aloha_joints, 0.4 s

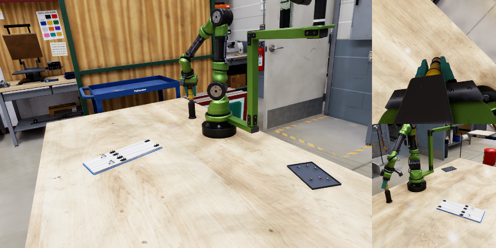R joints 41 -10 -35 140 -52 46 70, -6 -302 144, -25 -33 -91, -79 61 -1, 33. Camera 621 1013 473, -38 -86 -33, -90 43 -8
[0.716, -0.172, -0.605, 2.437, -0.910, 0.801, 1.214, 0.35]

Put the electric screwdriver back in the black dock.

[0.718, -0.146, -0.612, 2.451, -0.906, 0.757, 1.241, 0.00]
